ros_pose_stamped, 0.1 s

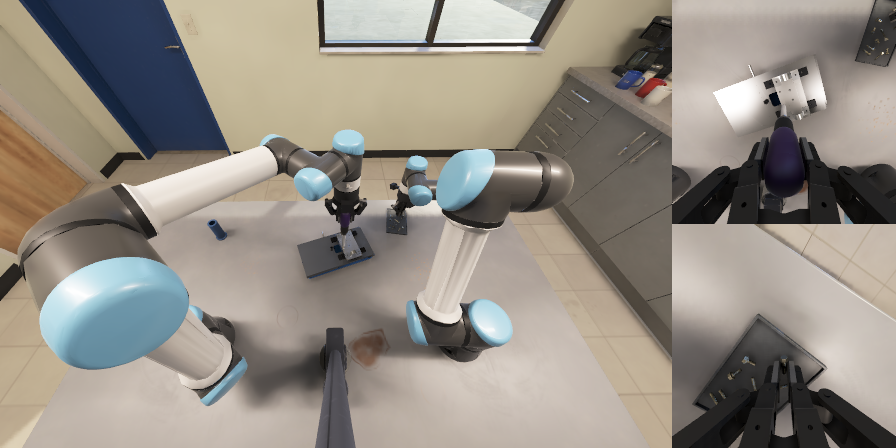R 605 -320 788, -1 1 -100, 49 -87 -1, 8. L 389 -39 1025, 0 0 -100, 0 -100 0, 34. Camera -86 -1 1616, 60 -1 -80, -1 -100 0
right_pose: {position: {x: 0.6053, y: -0.3195, z: 0.7883}, orientation: {x: -0.968, y: -0.253, z: 0.003, w: 0.005}}
right_gripper: {position: 0.0078}
left_pose: {position: {x: 0.3887, y: -0.0389, z: 1.0245}, orientation: {x: 1.000, y: -0.001, z: -0.002, w: 0.001}}
left_gripper: {position: 0.0344}

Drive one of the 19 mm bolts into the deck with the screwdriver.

right_pose: {position: {x: 0.6053, y: -0.3194, z: 0.7863}, orientation: {x: -0.968, y: -0.253, z: 0.003, w: 0.005}}
right_gripper: {position: 0.0090}
left_pose: {position: {x: 0.3886, y: -0.0399, z: 1.0245}, orientation: {x: 1.000, y: -0.001, z: -0.001, w: 0.001}}
left_gripper: {position: 0.0246}
